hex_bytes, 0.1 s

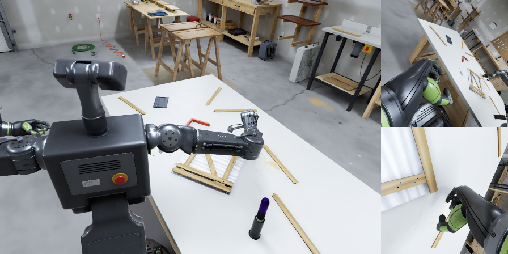R 376 878 1002, 41 76 -50, 4 53 84, 23, tips 17 21 106, 17 73 108, 7 43 74, -10 40 66, -22 39 60. L -613 706 903, 95 28 -11, -4 -26 -97, 24, tips 16 -20 107, 16 -74 107, 6 -43 74, -10 -40 66, -21 -39 59. Base. Camera 942, 2 59 81, 100 -4 0

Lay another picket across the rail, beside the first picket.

7C082A82E7DF86D8C9C4B8008008008008008008008008008008008008008008008107EC80184983D7FEBF8800800800800800800800800800800800800800800800800800800
